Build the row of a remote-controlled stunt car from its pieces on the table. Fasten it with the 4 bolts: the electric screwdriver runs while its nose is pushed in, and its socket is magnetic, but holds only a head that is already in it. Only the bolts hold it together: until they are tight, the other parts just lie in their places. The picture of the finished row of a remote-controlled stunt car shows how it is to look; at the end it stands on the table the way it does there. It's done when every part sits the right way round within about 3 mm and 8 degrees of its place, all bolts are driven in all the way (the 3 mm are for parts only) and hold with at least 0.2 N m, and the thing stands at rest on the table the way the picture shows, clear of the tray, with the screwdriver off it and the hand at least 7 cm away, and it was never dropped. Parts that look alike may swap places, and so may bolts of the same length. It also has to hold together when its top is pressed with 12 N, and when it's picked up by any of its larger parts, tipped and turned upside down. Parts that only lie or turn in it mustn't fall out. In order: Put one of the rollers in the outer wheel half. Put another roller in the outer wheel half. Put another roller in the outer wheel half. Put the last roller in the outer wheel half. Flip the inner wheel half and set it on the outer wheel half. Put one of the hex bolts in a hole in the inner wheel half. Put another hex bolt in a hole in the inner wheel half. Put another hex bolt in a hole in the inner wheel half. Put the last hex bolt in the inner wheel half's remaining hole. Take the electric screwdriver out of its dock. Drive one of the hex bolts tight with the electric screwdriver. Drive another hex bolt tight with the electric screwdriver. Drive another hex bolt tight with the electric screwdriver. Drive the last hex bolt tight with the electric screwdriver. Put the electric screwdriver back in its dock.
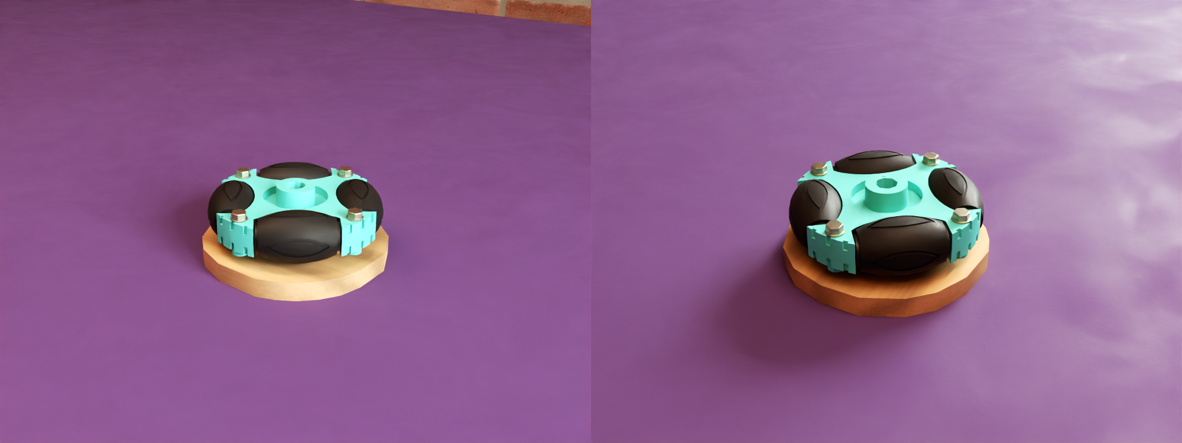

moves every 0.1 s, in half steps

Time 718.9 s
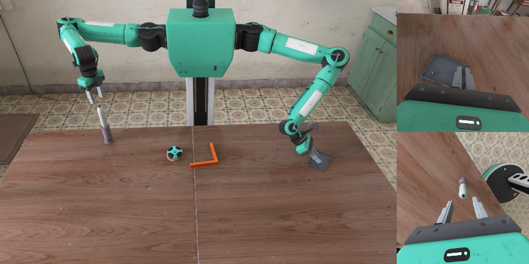C541 R383685518500600500543500590048e339634600 L637740474569562464459492409006e652651547

L460476504477484525500
L447474508479482525500
L437474513479482526500
L425476514479482526500e495498491
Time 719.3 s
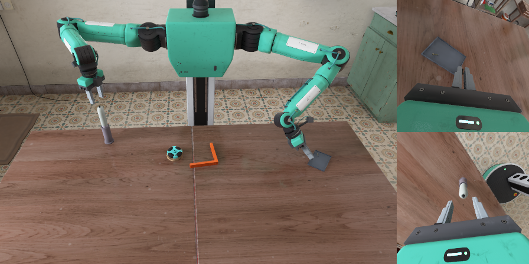C541 R383685518500600501543500590048e339634600 L624735476561569461476468408006e653651549

Re500500498 L415478517479482526500
L405482517481482524500e482506468
Re500508498 L401486519483482524500
L397482517485482524500e472512451
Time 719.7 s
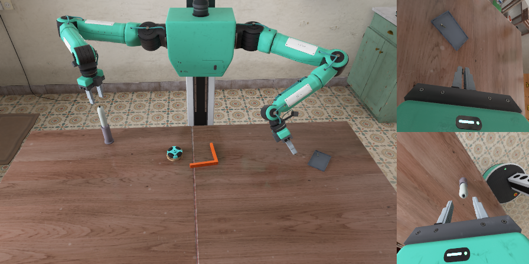C541 R383685518500600500543500590048e339633600 L604731479553574458496453412006e650653544

L400486519486484522500
L399480517486484522500
L403488519488484521500
L403490515488484519500
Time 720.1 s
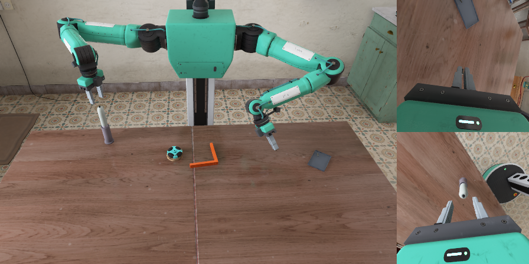C541 R383685518500600500543500590048e339635600 L583728483547577457514446417006e644657533

L399492513488484519500e445524440
L399492515490484519500
L402490521490486519500
L402492523490486519500
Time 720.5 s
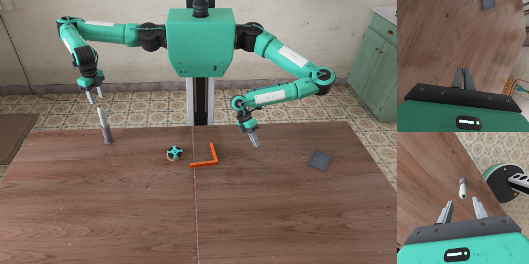C541 R383685518500600501543500590048e339633600 L562726486541580456530443424006e632663521

L400490521490484521500e430536451
Re500508498 L399492519492484521500
L403496517492484519500e422508446
Re500508496 L403500517492484519500e413476439
